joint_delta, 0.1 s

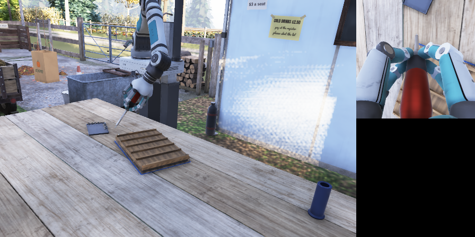R joints -55 46 89 -37 61 -44, 483 385 929, 34 -43 -84, -42 72 -54, 21, tips 0 -19 145, 19 -6 145, 11 15 145, -10 14 145, -16 -6 146. Torso joints 716. Base. Camera 1209 1268 1293, -73 -59 -34, -65 76 5

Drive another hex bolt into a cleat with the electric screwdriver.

R573490440665464330485t502522486i470514477m484475479r518475478l526506482 B500500500
